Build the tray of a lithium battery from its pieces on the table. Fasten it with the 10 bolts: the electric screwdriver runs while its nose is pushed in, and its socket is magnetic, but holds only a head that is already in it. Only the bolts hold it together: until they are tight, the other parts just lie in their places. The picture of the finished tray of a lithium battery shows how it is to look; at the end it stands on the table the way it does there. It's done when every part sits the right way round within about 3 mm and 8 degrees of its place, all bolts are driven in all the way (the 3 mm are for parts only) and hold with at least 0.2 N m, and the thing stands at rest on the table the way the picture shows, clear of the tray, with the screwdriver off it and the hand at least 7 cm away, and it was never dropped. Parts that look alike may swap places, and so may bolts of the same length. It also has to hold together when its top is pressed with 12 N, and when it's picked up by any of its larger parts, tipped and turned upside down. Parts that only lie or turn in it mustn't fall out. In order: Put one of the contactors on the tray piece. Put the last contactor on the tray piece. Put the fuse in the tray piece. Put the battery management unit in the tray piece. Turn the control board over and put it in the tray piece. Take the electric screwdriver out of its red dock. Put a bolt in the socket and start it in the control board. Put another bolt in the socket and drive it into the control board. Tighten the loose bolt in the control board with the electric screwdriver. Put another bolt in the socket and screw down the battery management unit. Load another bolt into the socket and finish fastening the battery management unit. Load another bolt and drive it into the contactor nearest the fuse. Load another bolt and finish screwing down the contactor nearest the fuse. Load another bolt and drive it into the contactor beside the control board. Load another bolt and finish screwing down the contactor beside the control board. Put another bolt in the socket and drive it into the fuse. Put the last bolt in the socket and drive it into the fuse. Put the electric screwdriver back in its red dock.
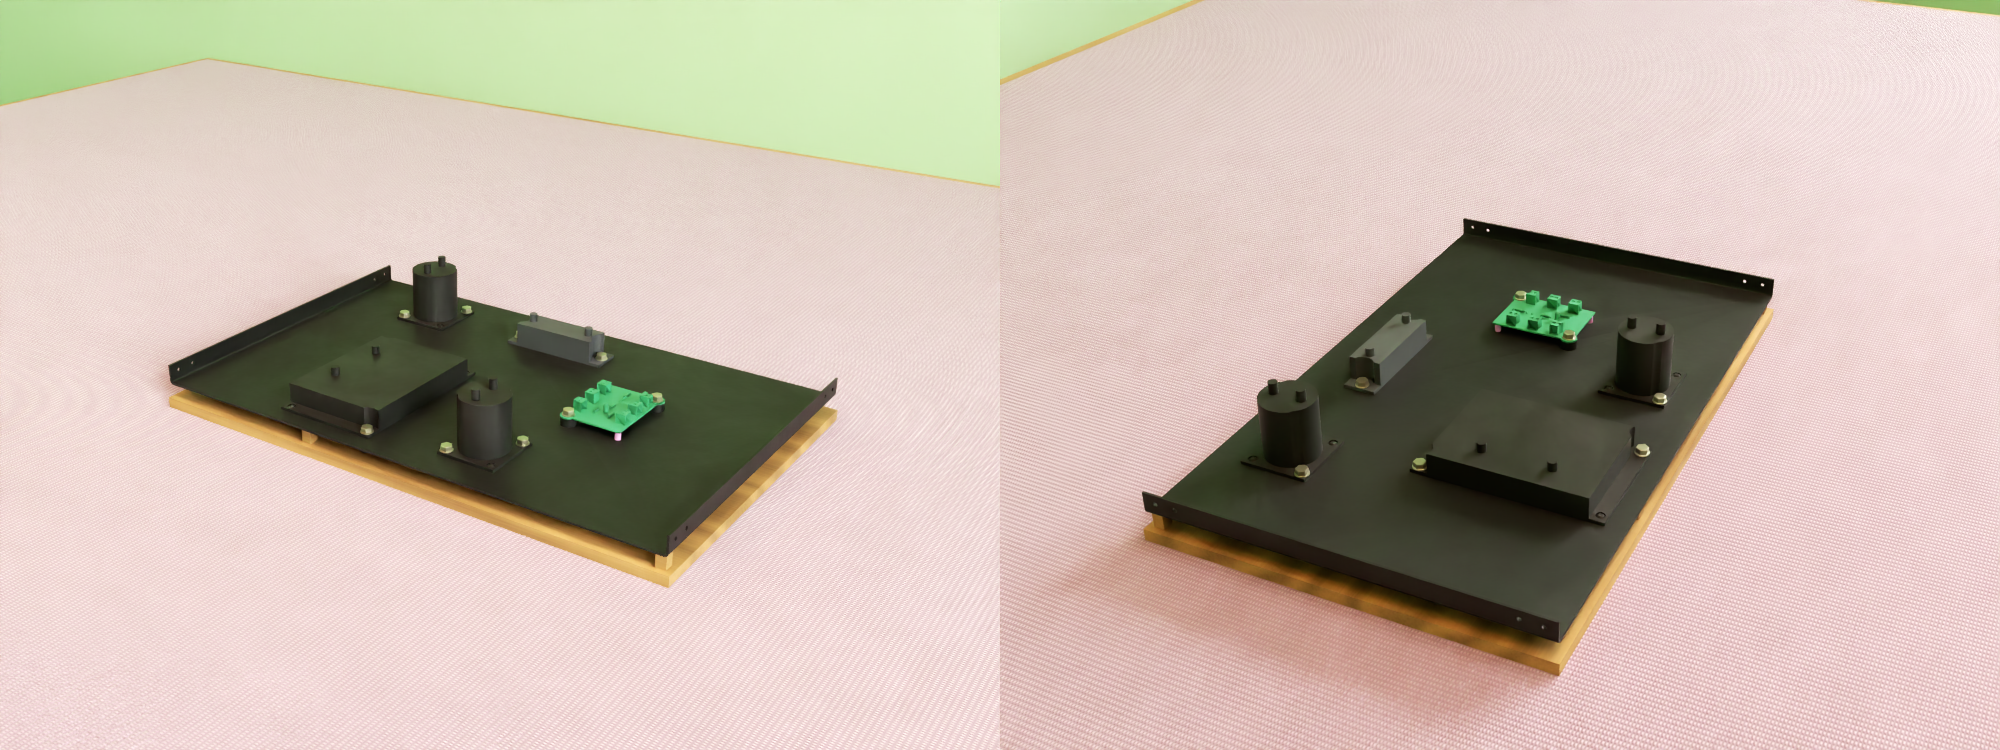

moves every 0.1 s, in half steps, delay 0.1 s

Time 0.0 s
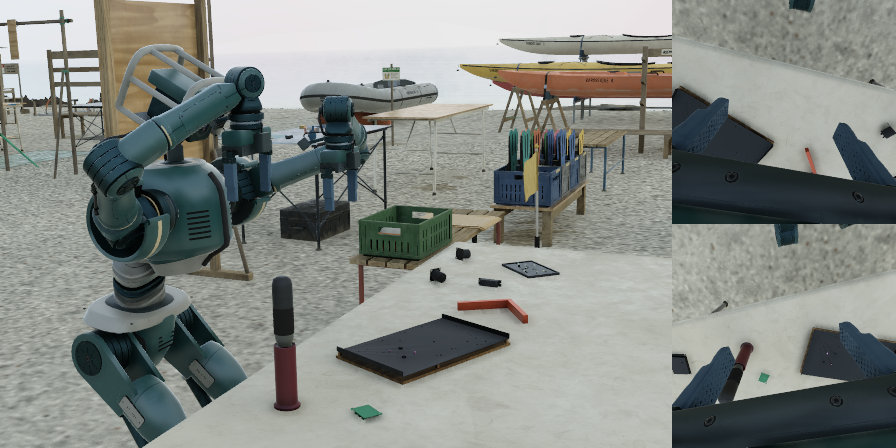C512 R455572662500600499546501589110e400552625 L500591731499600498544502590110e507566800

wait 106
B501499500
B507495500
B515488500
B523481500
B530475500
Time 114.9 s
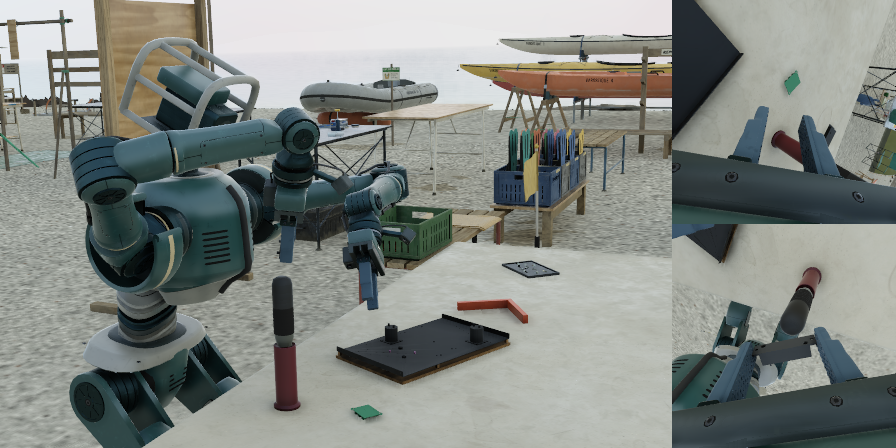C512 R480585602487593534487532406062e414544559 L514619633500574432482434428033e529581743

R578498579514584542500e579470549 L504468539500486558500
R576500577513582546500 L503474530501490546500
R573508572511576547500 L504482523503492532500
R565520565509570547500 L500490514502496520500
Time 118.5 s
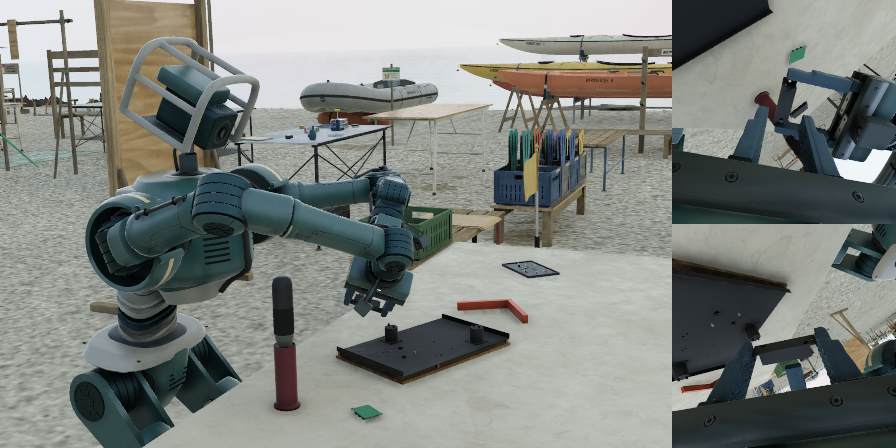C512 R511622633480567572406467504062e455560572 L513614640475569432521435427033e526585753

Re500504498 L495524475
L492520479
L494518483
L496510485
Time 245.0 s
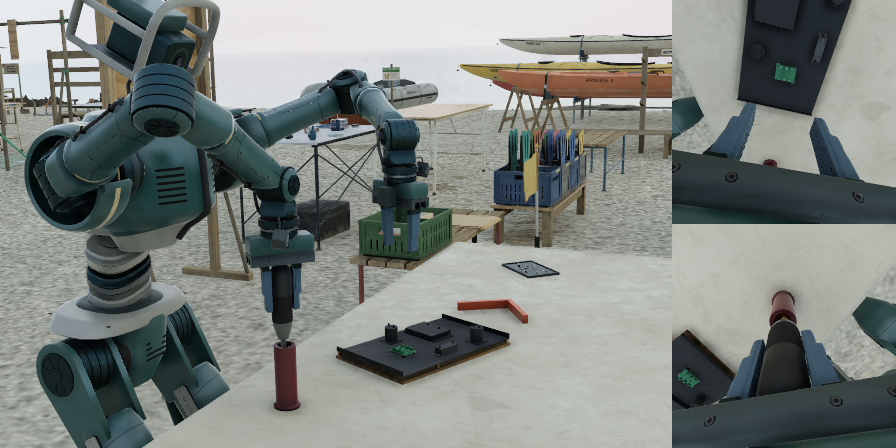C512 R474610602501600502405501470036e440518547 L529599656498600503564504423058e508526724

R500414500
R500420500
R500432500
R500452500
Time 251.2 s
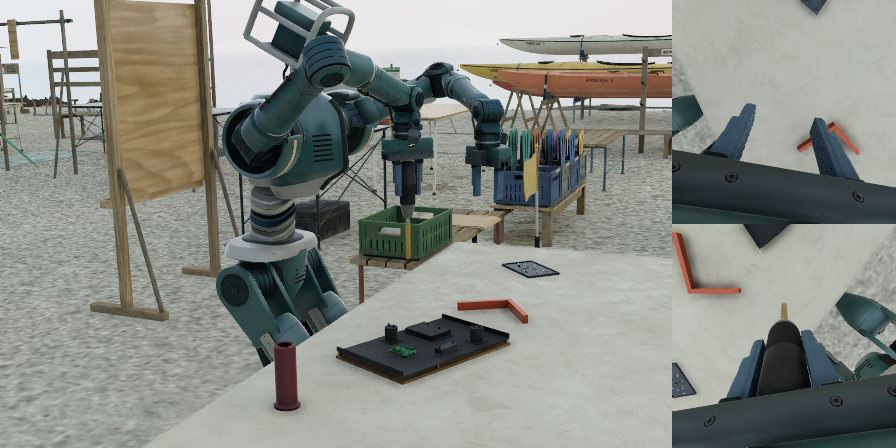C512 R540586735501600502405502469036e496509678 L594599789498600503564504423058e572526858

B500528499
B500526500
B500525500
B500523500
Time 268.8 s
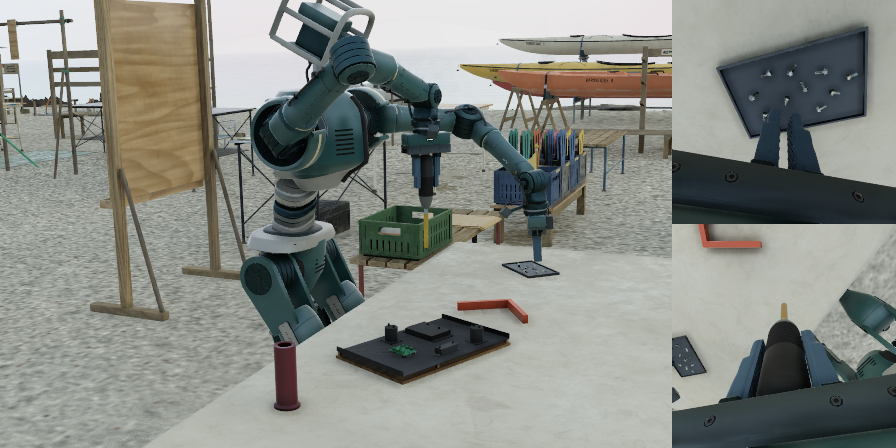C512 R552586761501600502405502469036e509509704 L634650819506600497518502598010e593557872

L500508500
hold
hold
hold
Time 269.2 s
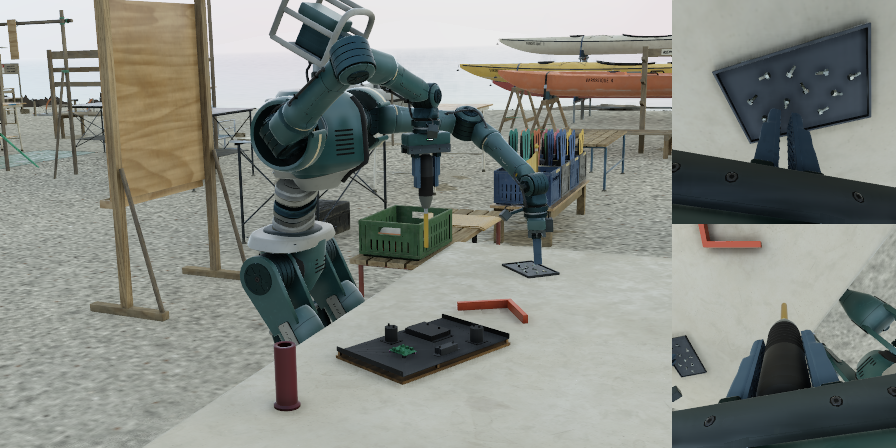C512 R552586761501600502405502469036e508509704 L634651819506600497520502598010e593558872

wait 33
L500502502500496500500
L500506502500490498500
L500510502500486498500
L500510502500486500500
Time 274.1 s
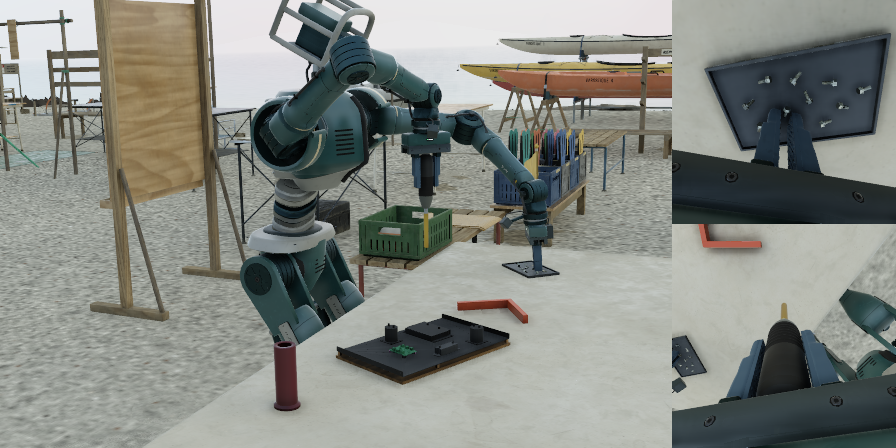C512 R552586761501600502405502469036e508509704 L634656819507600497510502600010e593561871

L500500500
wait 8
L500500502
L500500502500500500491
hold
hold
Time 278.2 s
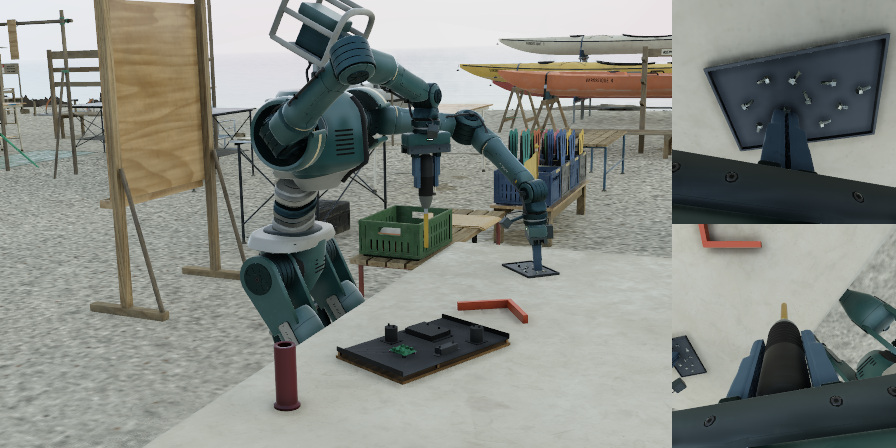C512 R552586761501600502405502469036e509509704 L634656819507600497510502600002e593561871

R532504497 L495488493498496502500
R551506495 L488484485493492505500
R571508496 L477482471485486510500
R589512496 L466482458478480516500
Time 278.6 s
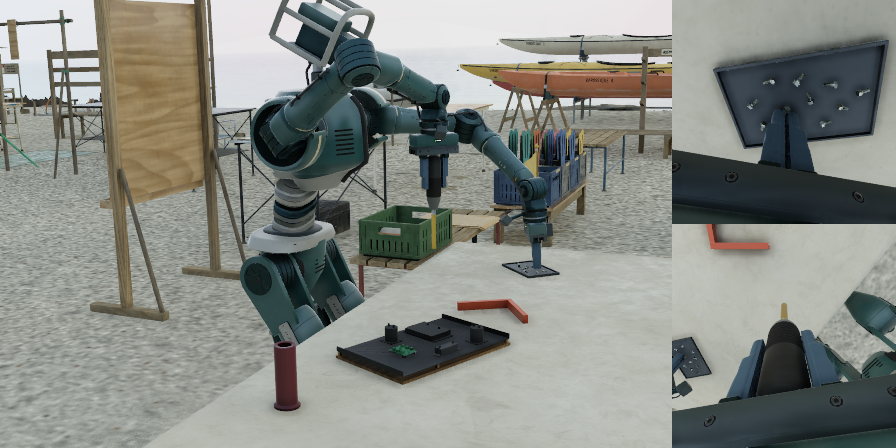C512 R560587760501600502405501469036e514512707 L632654817505600494506505600002e592560872

R593518496 L452484442471470523500
R589522496498500498500 L440486427465462530500
R573526496 L429490414459458540500
R555528496 L423492409459456546500
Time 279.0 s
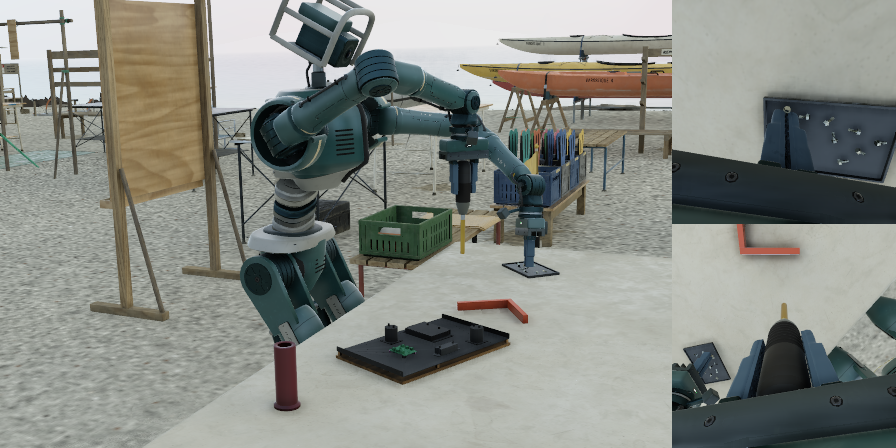C512 R577591760501600501405501469036e522517712 L624651806493597476485523596002e592562874

R534530498 L422492407460454552500
R516526500 L422490405460456554500e488548499
R506520501500500500500 L422488405463460558500
R502512500 L422488407465464563500
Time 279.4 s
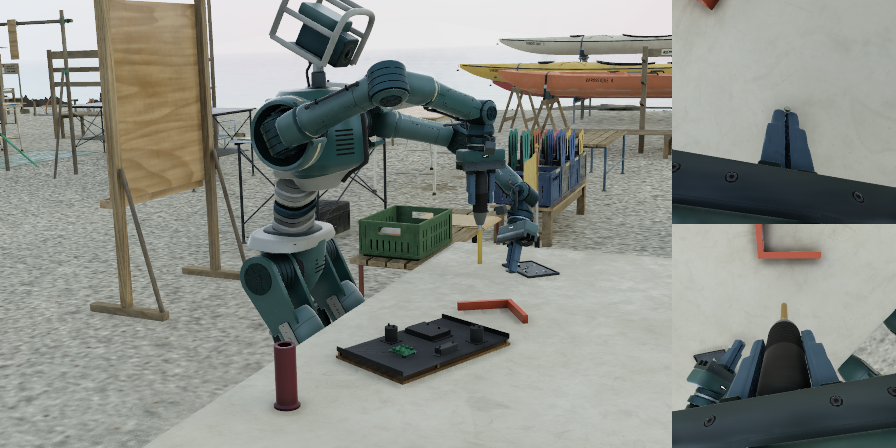C512 R585598759501600501405501469036e528522715 L608649787474579445445535576002e590571875

R500506500 L425490413469470563500
L432490422471474559500
L443488433476480552500
L455490447481486542500
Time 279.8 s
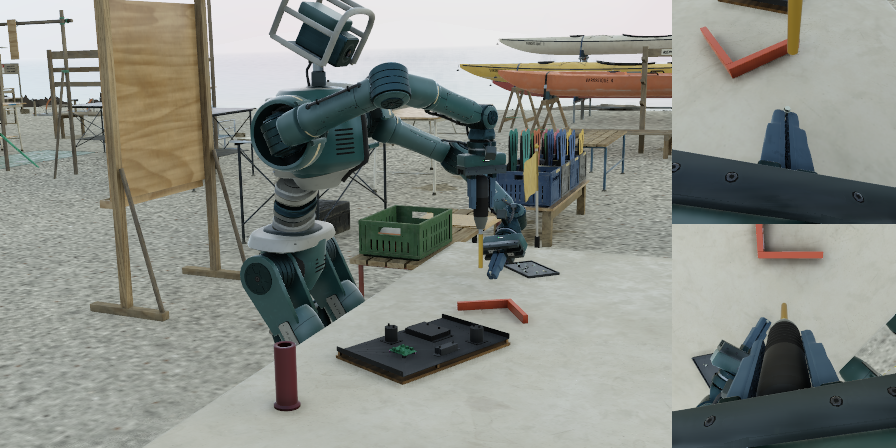C512 R585600759501600501405501469036e528523715 L591646767460545421416516552002e584588870

R500498500 L470492463489492531500
L481496476492494521500
L489498487
hold
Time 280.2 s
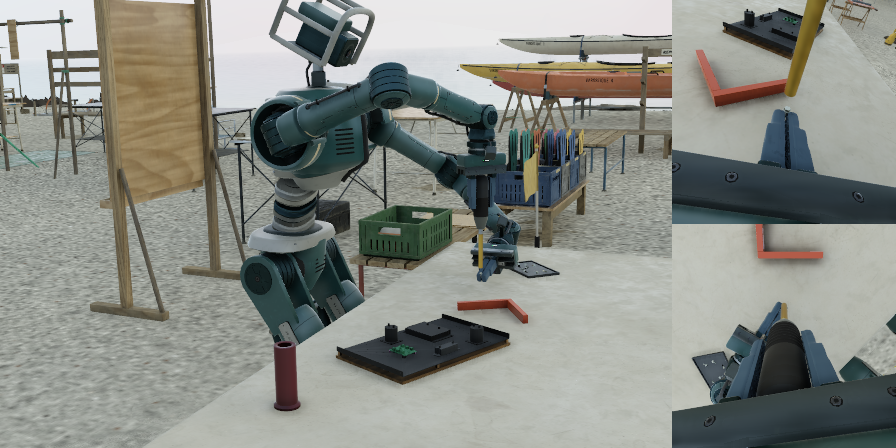C512 R585600759501600501405501469036e528523715 L585645760457530415411502546002e581594866

L498500500500500500500
hold
hold
hold
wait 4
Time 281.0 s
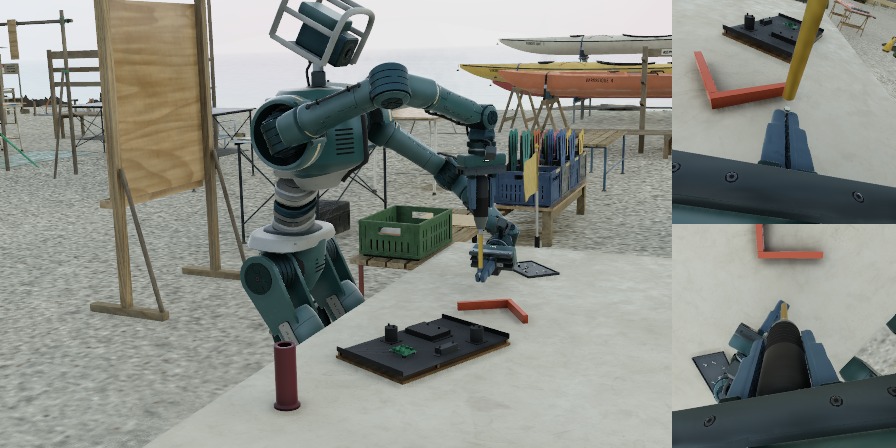C512 R585600759501600501405501469036e528523715 L585645759457530415411502546002e581594866

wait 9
L500498498
L500494496
L503490494
L502490496
L500492498
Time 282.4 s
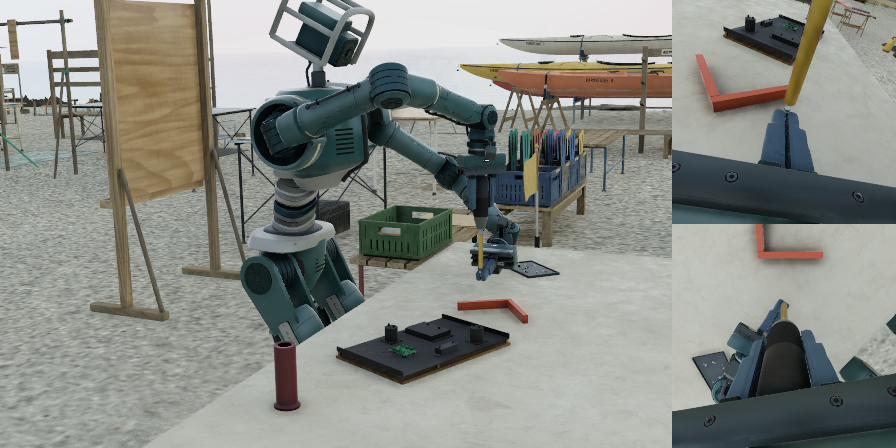C512 R585600759501600501405501469036e528523715 L585643759457530415411502546002e581594866

L500494500
hold
L500496500
hold
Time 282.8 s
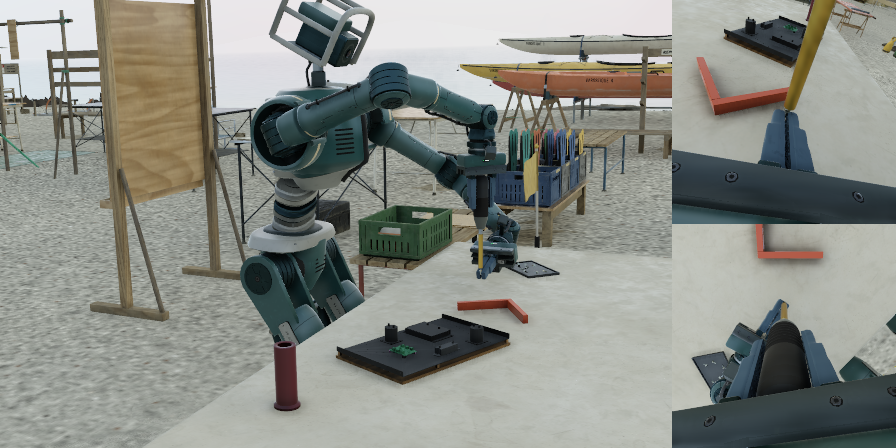C512 R585600759501600501405501469036e528523715 L585642759457530415411502546002e581593866

hold
L500498500
L500496500
hold
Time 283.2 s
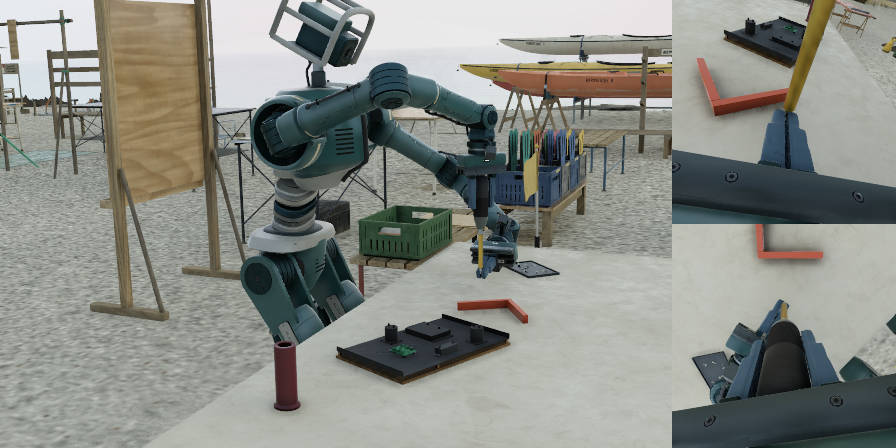C512 R585600759501600501405501469036e528523715 L585642759457530415411502546002e582593867

L500498500
L500498500
L500496500
L500496500
L500498500
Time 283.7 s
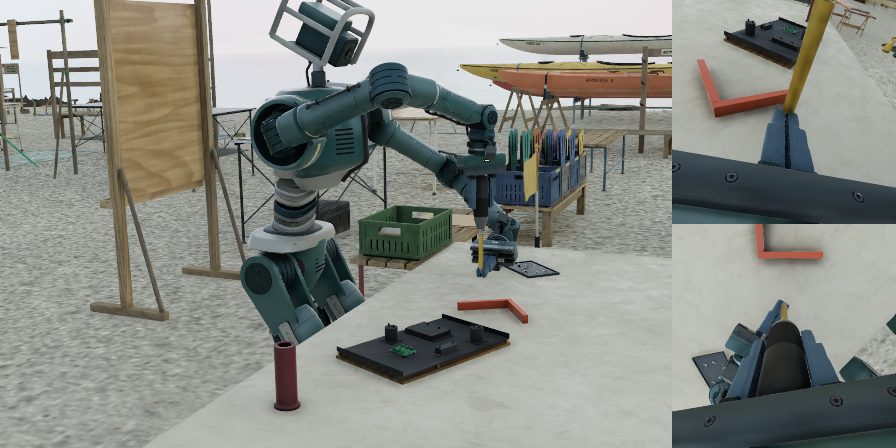C512 R585600759501600501405501469036e528523715 L585641759457530415411502546002e582593867

L500500500
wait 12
L500500500
L500502500
L500502502
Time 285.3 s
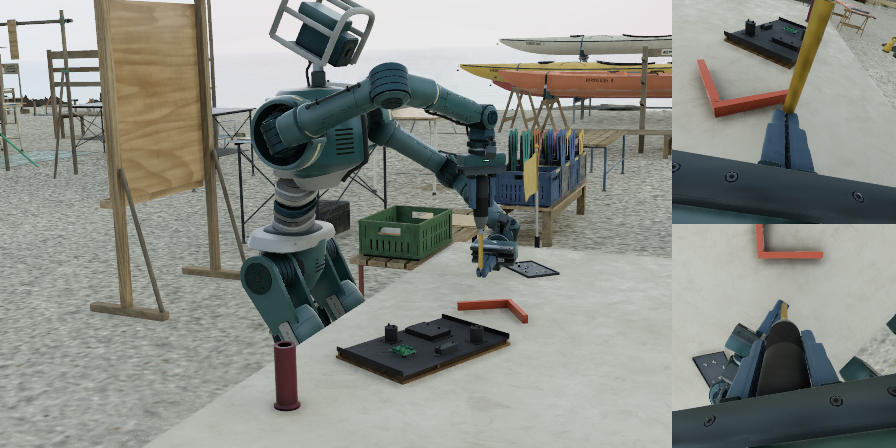C512 R585600759501600501405501469036e528523715 L585641759457530415411502546002e582593867

L500500504
hold
L498498502
L498498500
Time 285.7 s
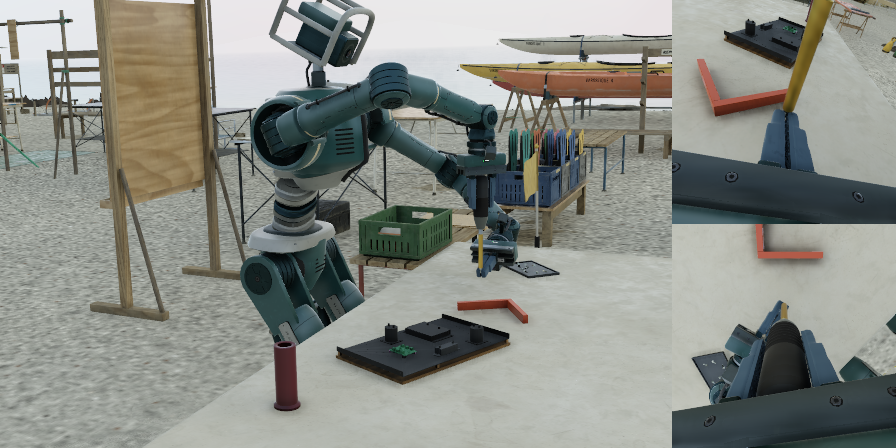C512 R585600759501600501405501469036e528523715 L585641759457530415411502546002e582593867

L500496500
hold
L500498500
hold
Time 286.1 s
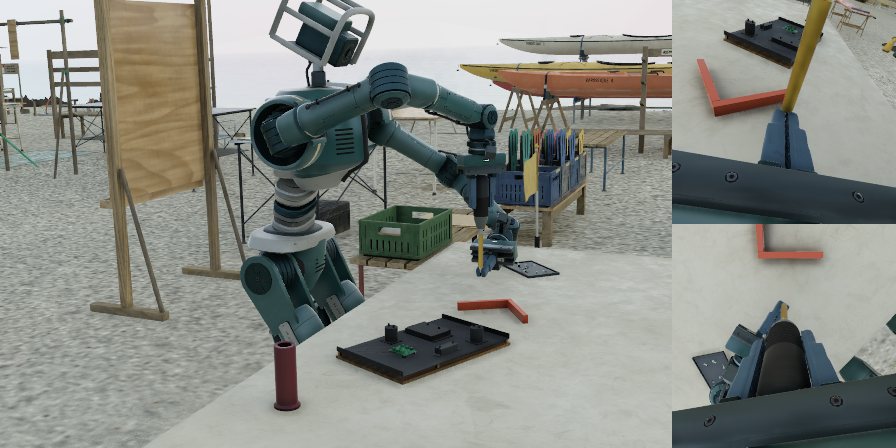C512 R585599759501600501405501469036e528523715 L585641759457530415411502546002e582592867

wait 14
R500498500500498500500
R500500500500486500500
R500500500500472500500
R500500500500464500500
R498500502500462500500
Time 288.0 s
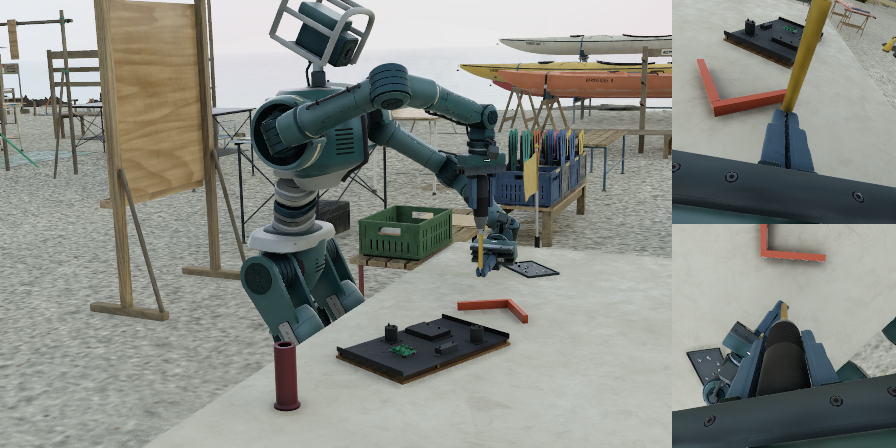C512 R585599759501600501408501460036e528523715 L585641759457530415411502546002e582592867

R498500502500462500500
R498500500500460500500
R498502498500460500500
R500502498500462500500
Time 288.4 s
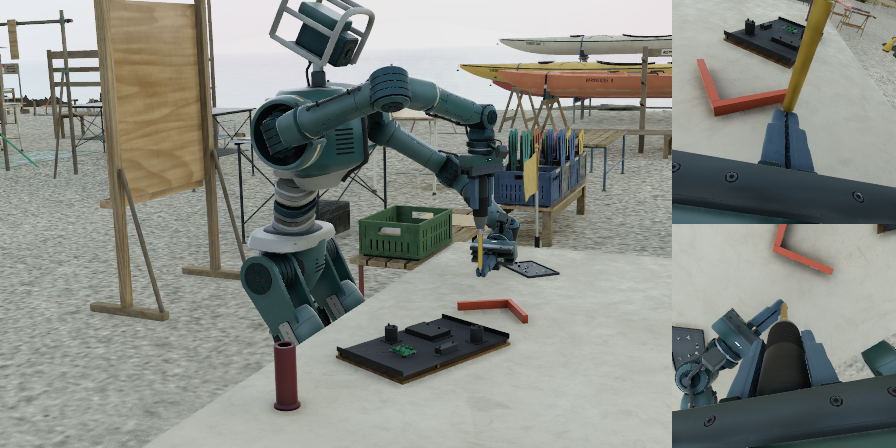C512 R585599759501600501423501436036e528525714 L585641759457530415411502546002e582592867

R500500498500462500500
R502500498500462500500 L500498500
R502500500500462500500
R502500502500462500500
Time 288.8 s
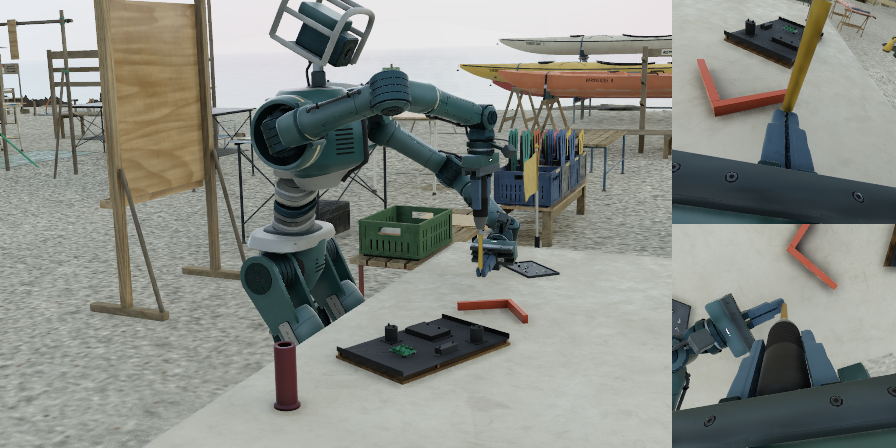C512 R585600759500600502444502417036e528527713 L585641759457530415411502545002e582592867

R500500504500462500500
R500500504500462500500
R498500502500462500500
R498498502500462500500
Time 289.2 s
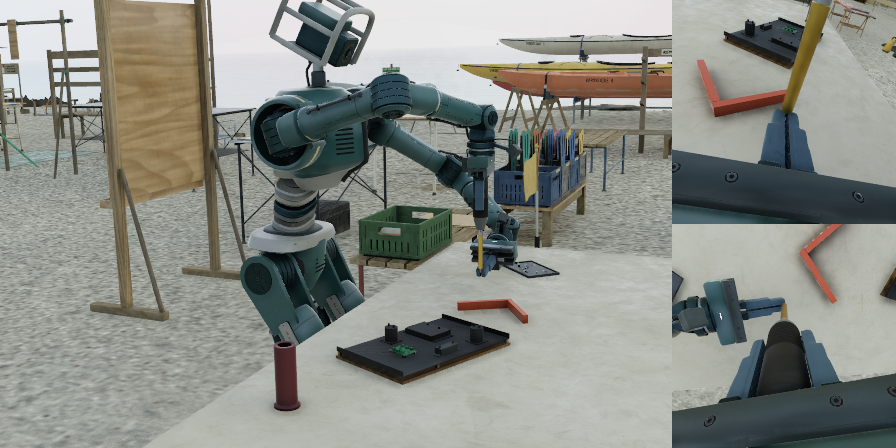C512 R586600759500600501469501405036e529528713 L585641759457530415411502546002e582592867

R498500500502462500500
R498500498502462500500
R500500498502462500500
R500500500500462500500
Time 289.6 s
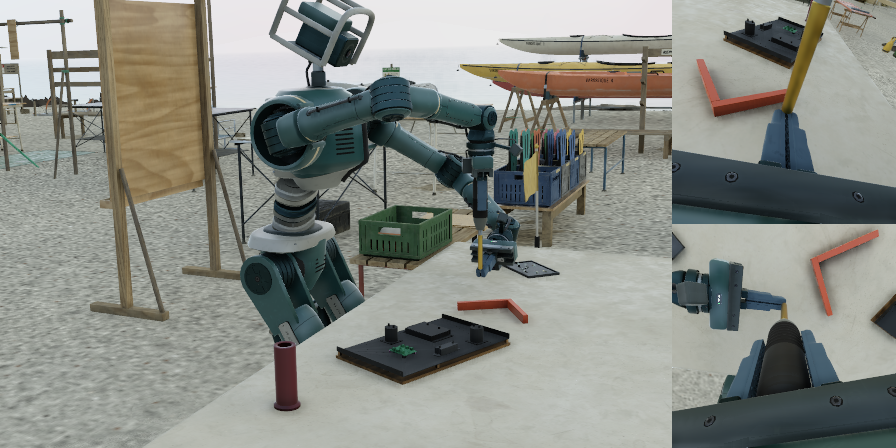C512 R585600759500600501496501400036e529530712 L585641759457530415411502546001e582592867

R500500500500462500500
R500500500500464500500
R500500500500476500500
hold
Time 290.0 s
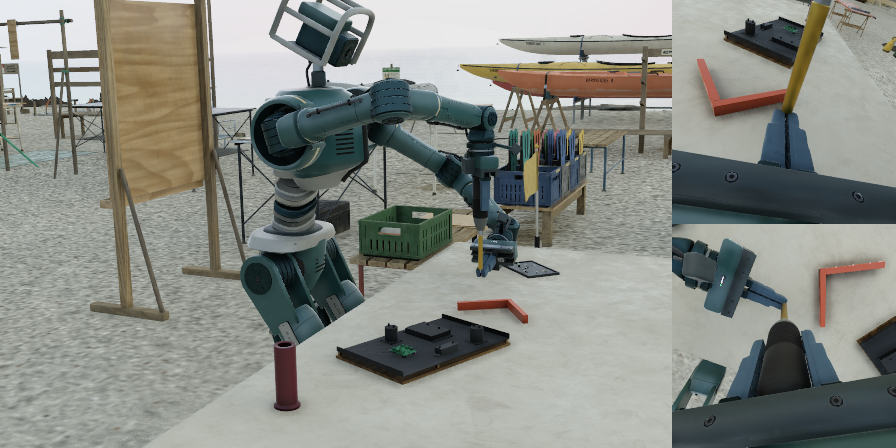C512 R586600759499600502523502403036e529531711 L585641759457530415411502545002e582592867

hold
hold
Re503534490
hold
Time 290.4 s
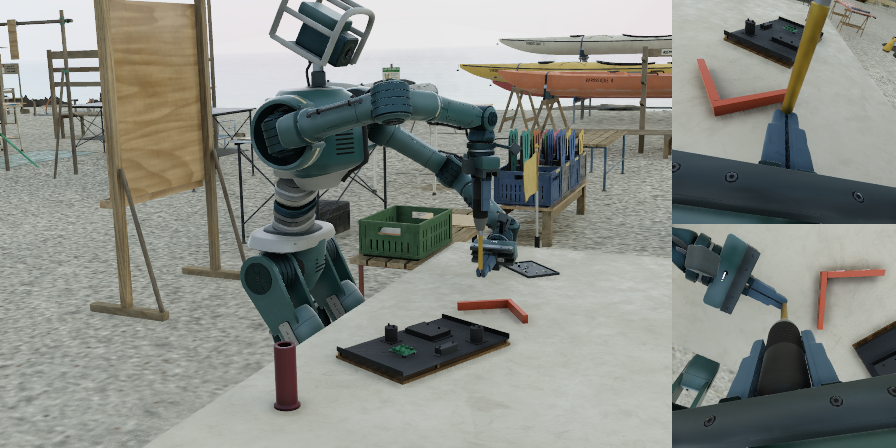C512 R586600759499600501527502404036e529532711 L585641759457530415411502546001e582592867

hold
hold
hold
hold
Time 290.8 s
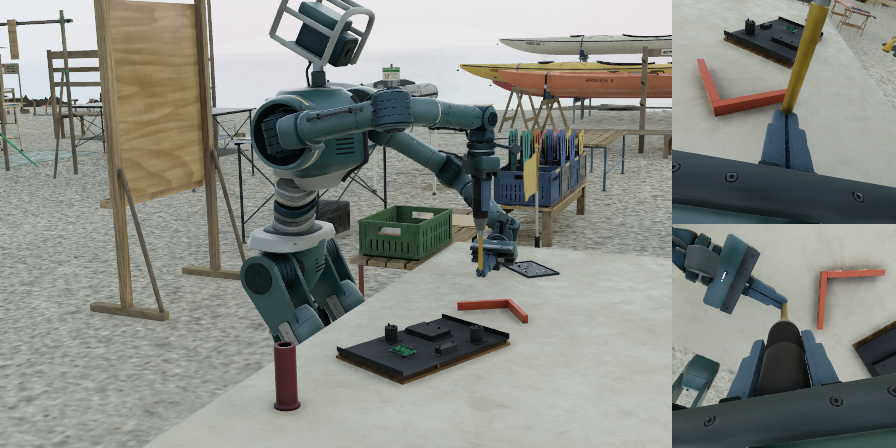C512 R586600759499600501527502404036e529536710 L585641759457530415411502546001e582592867

R500500500500492500500
R500498500500466500500
R500498500500438500500
R500498500500426500500
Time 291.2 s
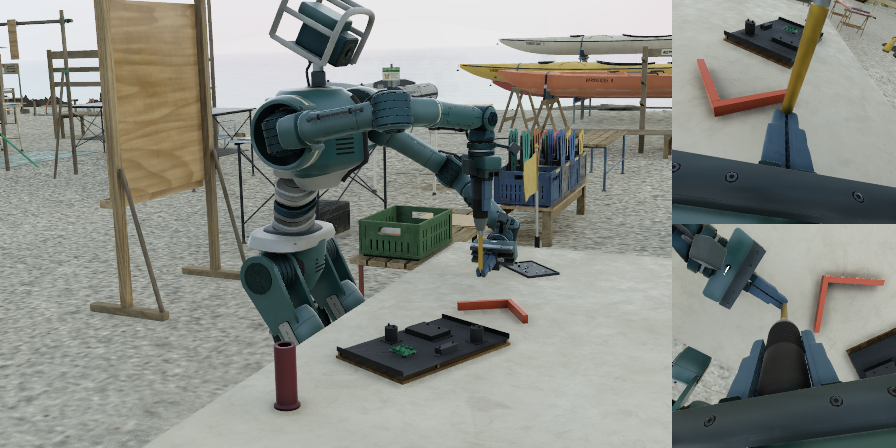C512 R586600759499600501542502409036e529536710 L585641759457530415411502546001e582592867

R500498500500424500500
R498498500500422500500
R498498500500422500500
R500498500500422500500
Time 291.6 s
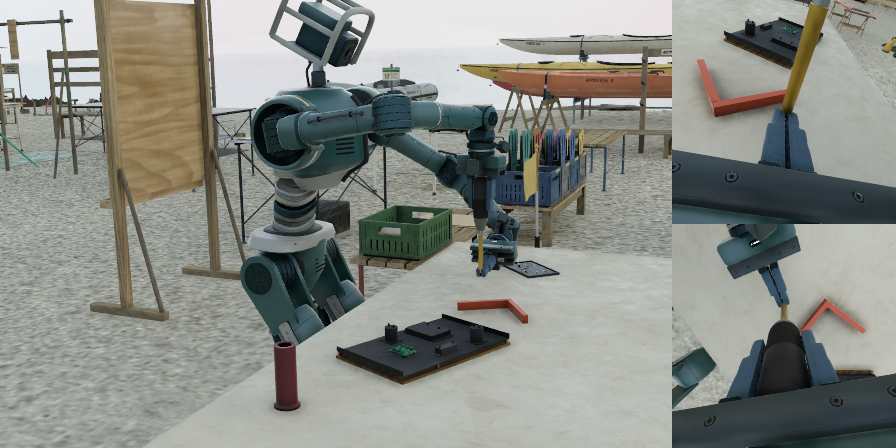C512 R585600760498600500584502446036e529538709 L585641759457530415411502546002e582592867

R500498500500424500500
R500498500500424500500
R500500500500430500500
R500500500500456500500
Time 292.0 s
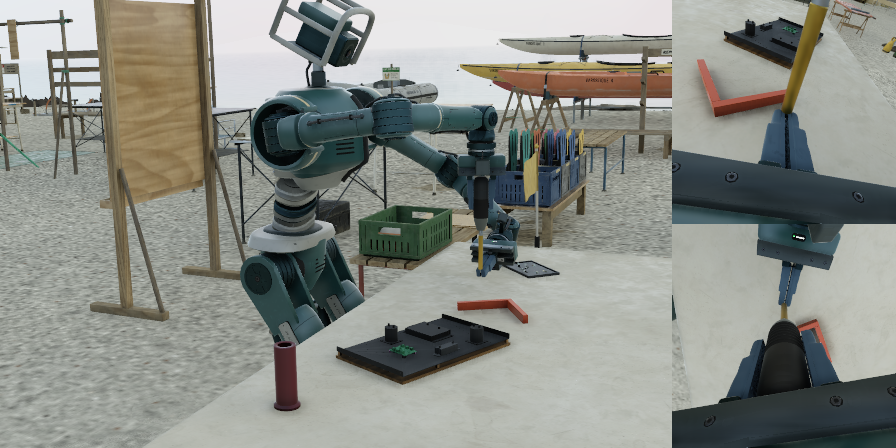C512 R585600760498600500600502498036e529540709 L585641759457530415411502545001e582592867

hold
hold
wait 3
L500500500500500500514
L500500500500500500506
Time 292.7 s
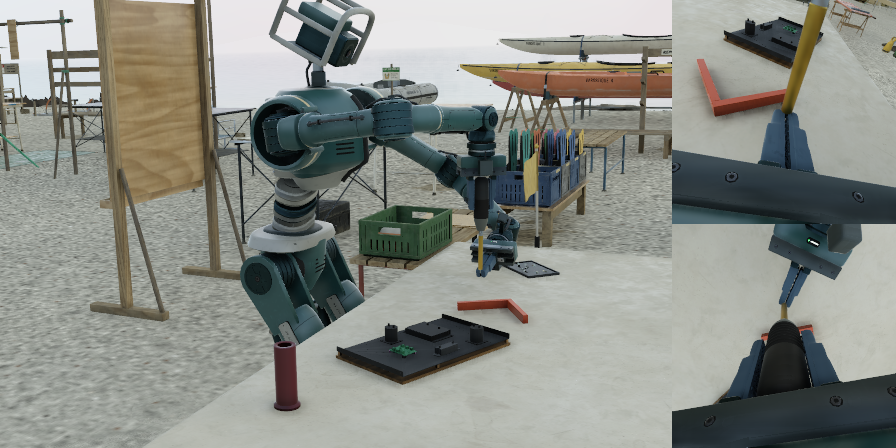C512 R585600760498600499599502510036e529541709 L585641759457530415411502546002e582592867

hold
R500486500
R500474502
R500464502e498476502
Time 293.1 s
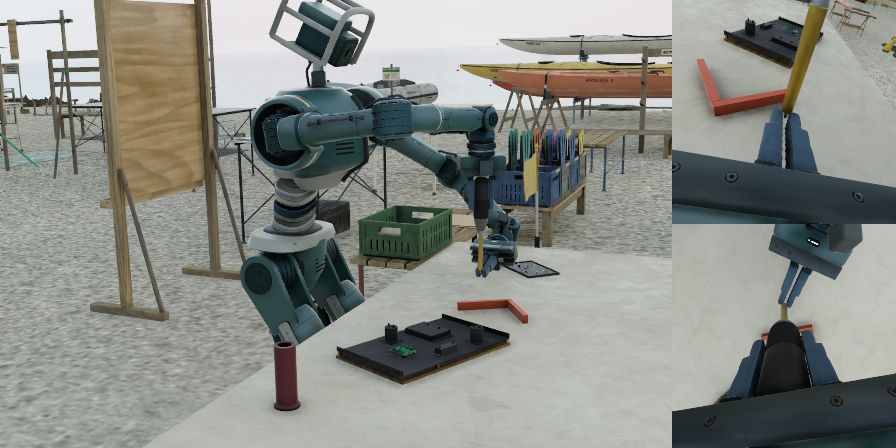C512 R585600760498600499599502510036e529540709 L585641759457530415411502546006e582592867

R498464500
R500474500
R500488500
hold
